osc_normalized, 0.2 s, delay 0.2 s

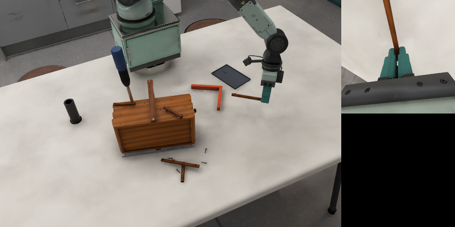R 519 281 73, 18 -16 -97, -72 65 -24, 8. Camera 1240 -337 920, -67 22 -70, 38 92 -8

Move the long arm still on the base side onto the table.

[-0.009, 0.026, -0.090, -0.001, -0.002, 0.016, 0.91]
